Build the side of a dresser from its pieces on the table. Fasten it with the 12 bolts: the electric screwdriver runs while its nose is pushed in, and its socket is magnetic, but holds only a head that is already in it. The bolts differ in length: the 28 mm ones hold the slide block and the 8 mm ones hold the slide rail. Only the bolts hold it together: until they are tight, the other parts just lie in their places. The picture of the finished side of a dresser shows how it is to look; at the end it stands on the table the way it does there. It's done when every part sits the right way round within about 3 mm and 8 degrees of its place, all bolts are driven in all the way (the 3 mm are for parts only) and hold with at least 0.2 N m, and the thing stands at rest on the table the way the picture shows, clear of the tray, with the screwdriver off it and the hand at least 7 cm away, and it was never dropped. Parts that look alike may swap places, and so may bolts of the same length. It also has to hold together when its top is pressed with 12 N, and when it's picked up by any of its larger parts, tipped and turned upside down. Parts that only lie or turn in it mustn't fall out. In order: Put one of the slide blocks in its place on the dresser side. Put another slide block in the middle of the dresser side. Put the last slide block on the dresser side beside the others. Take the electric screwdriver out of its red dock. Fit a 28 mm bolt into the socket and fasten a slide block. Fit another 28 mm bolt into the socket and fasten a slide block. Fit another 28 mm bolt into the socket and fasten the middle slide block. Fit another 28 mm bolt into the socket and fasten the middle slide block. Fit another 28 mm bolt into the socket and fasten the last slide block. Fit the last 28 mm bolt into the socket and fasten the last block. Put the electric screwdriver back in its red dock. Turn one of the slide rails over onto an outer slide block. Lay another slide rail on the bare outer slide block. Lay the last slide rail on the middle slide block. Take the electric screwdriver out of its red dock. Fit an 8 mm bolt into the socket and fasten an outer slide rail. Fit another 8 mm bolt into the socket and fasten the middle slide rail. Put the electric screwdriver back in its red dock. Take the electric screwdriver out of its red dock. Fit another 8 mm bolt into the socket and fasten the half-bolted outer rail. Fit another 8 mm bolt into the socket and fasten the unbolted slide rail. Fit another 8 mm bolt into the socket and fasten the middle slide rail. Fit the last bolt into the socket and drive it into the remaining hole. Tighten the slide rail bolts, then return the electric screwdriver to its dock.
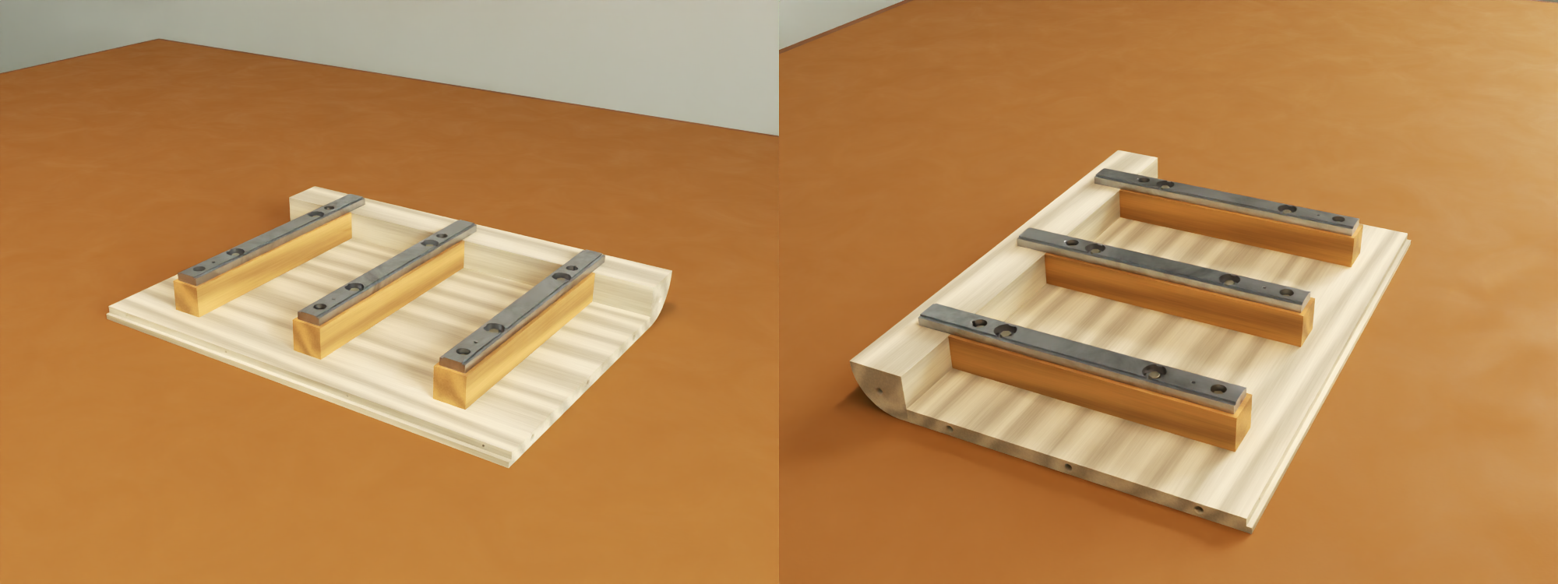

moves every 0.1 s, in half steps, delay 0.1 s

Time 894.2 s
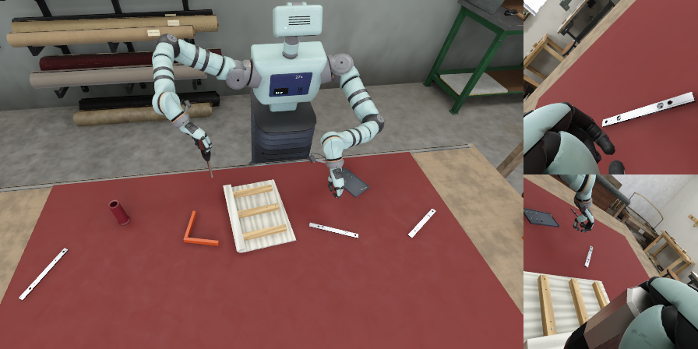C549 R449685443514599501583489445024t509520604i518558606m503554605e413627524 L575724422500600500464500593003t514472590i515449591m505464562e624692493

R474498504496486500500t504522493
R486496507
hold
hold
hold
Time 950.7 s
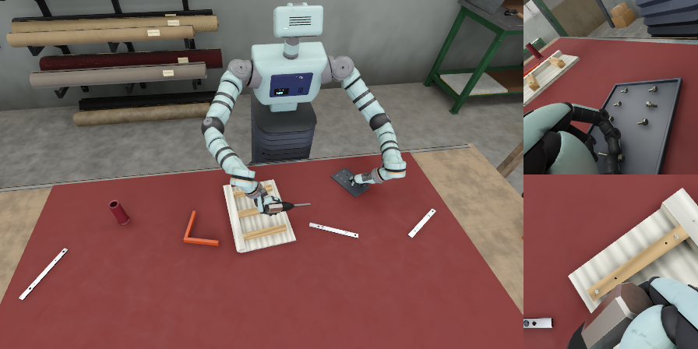C549 R521719402588541524468588466024t509520604i518559606m503555605e456680469 L610747452498598521600502501000t513464589i520457590m505463555e640704512

Lt503499499
L501496503t501498499i500503498m500500502
Lt500497499i501504498
L499492502t500496498i501505497
L499490502
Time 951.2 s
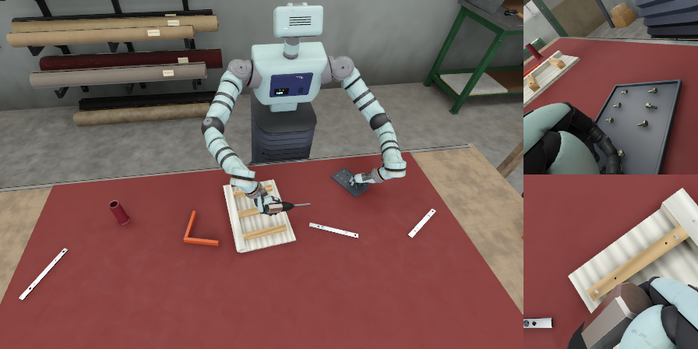C549 R521719402588541524468588466024t509520604i518559606m503555605e456680469 L610747452498598521600502501000t514466590i516455591m505463558e641704513

L499486502t500495498i501506497
L499484502t500495497i502507496m500500499
L498486504t500494497
L498488504t500493496i501507495
Li498506496m500500499
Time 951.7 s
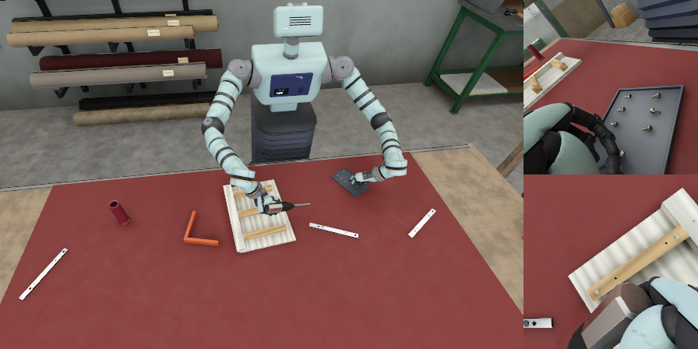C549 R521719402588541524468588466024t509520604i518559606m503555605e456680469 L610744452498598520600502501000t513466590i520456591m505463558e642703512

Lt501492496
L498496504i497507496
Lt503491495i501510493m500500499
L499496502t503490495i503512492
Lt503489494i503512491
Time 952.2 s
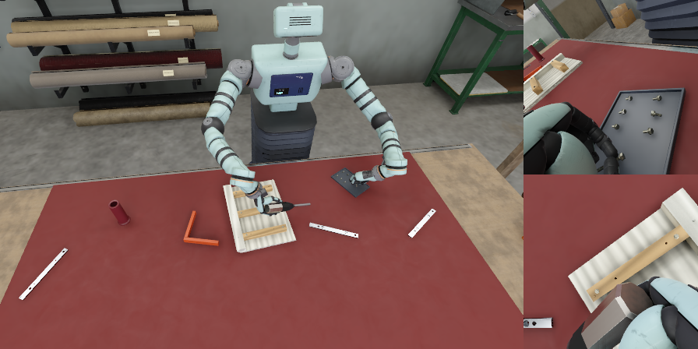C549 R521719402588541524468588466024t509520604i518559606m503555605e456680469 L610744452498598520600502501000t511466590i516455592m505463557e642703512

Li503513491m500500499
Lt503487493
Lt503486492i503513491
Lt505487492i502511492
Lt506487492i503512492m500500499
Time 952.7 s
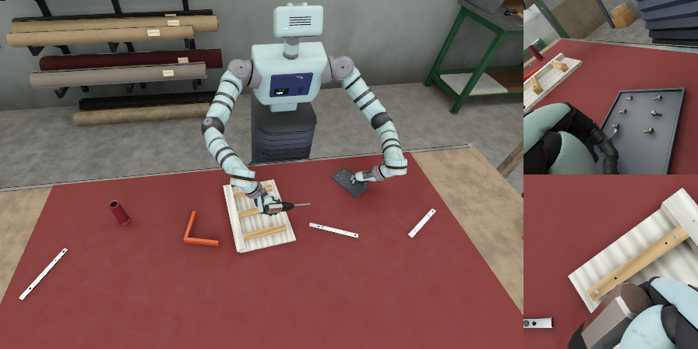C549 R521719402588541524468588466024t509520604i518559606m503555605e456680469 L610744452498598521600502501000t511464589i516457591m505463556e642703512

Lt506486491i503513491
hold
Lt506485490i503514490m500499499
Lt506484489i503514489
Lt506483489i503515489
Lt506483488i503515488
L497498501500496500500t506484489i503515489m500500499
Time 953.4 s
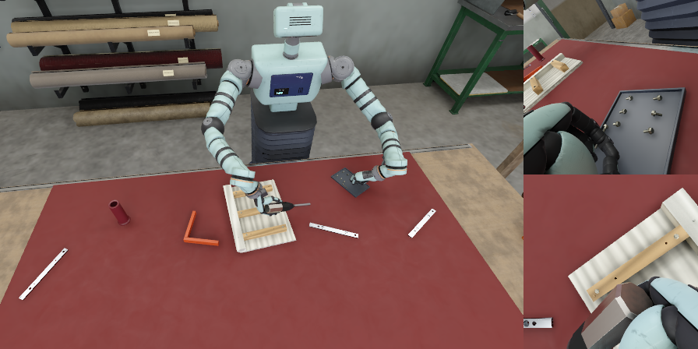C549 R521719402588541524468588466024t509520604i518559606m503555605e456680469 L610744452498598521600502501000t511464590i516458591m505462554e642703512

L499496502500500500500t506487492i503512492m500501500
Lt505495498i500503498m500500501
Lt505502502i499496502m500501504
Lt505502502m500501506
Lt506495498i501503498
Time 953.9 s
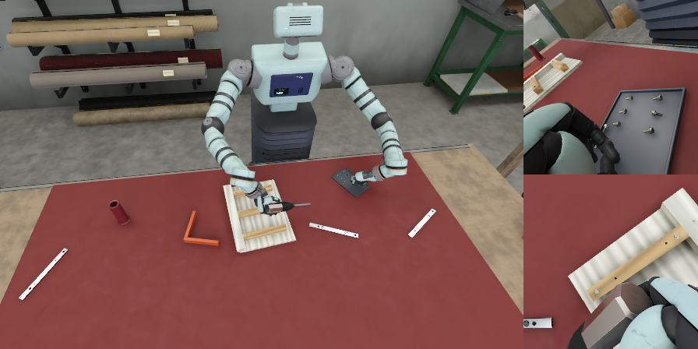C549 R521719402588541524468588466024t509520604i518559606m503555605e456680469 L610744452498598521600502501000t510462589i516460591m505463555e642703512

Lt507486491i503513491m500500501
Li503513490m500500498
Lt505492496i501507496
Lt504502502i499497502m500499500
Lt505503502i499496502m500500503
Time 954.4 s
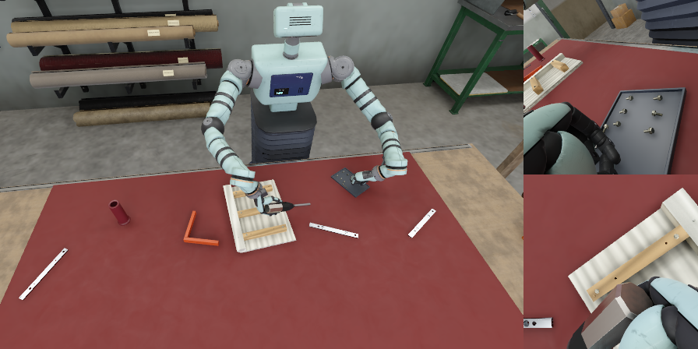C549 R521719402588541524468588466024t509520604i518559606m503555605e456680469 L610743452498598521600502501000t510460588i517462589m505464557e642703512

hold
Lt505497499i500502499m500500503
Lt506490494i502508494m500499500
Lm500500498
Lt505496498i500503498
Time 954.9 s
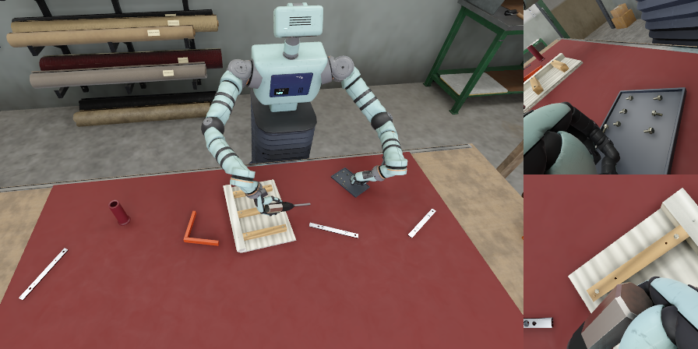C549 R521719402588541524468588466024t509520604i518559606m503555605e456680469 L610743452498598521600502501000t510462589i517460590m505463560e642703512

Lt505502502i499497502m500500499
Lm500500502
hold
Lt505502500i500497500
Lt504506500i499494500m500500502
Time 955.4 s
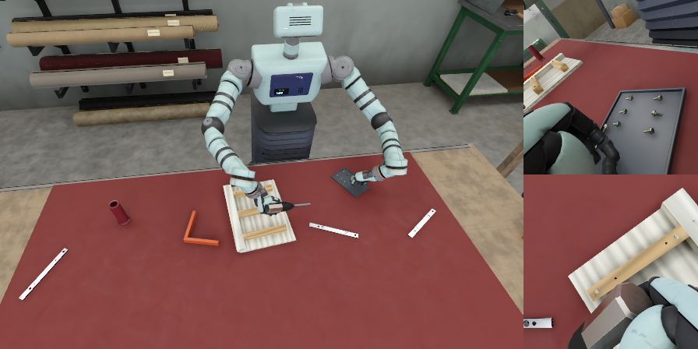C549 R521719402588541524468588466024t509520604i518559606m503555605e456680469 L610743452498598521600502501000t510464590i516458592m506464561e642703512

Lt504507500i499492500
Lt502506500
Rt505521493
hold
hold
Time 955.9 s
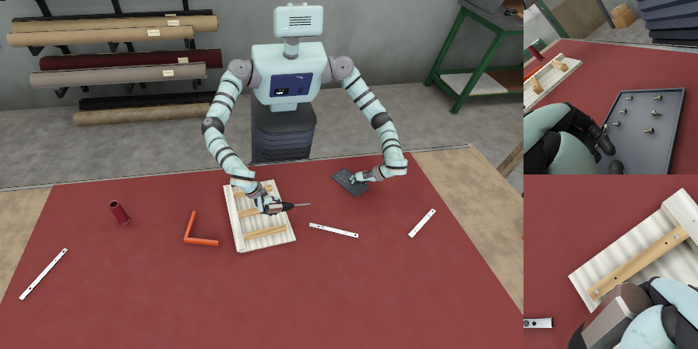C549 R521719402588541524468588466024t509520604i518559606m503555605e456680469 L610743452498598521600502501002t514471590i515450592m506464562e642703512

hold
Rt503521493 L498494504
L499492502
L499484497
L501474492
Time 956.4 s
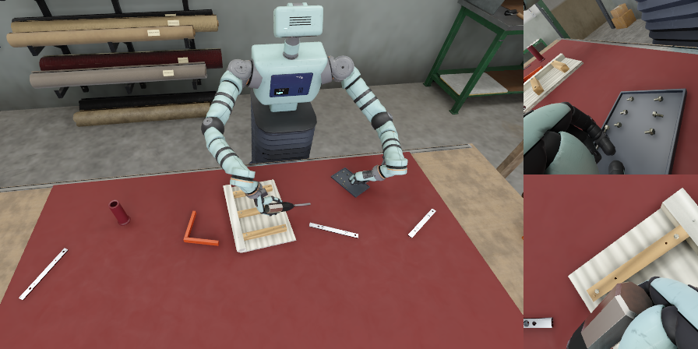C549 R521719402588541524468588466024t510520604i518559606m503555605e456680469 L610743452498598521600502501002t514472590i515450592m506464562e642702512

L506464481499500497500
L512460474
L510466474499500497500
L508476477
hold
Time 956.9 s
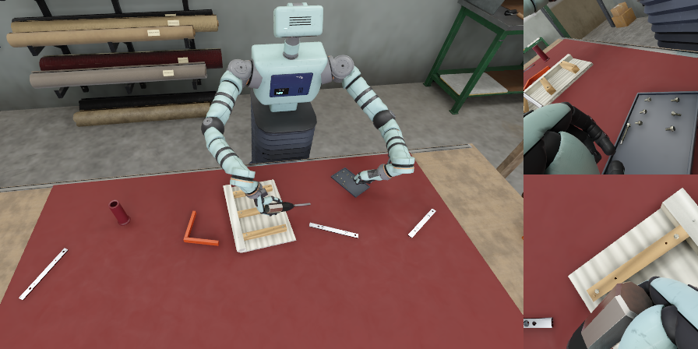C549 R521719402588541524468588466024t509520604i518559606m503555605e456680469 L612735445499598520600501501002t514472590i515450592m506464562e641696506

L500494500
hold
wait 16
Rt503521493
hold
hold
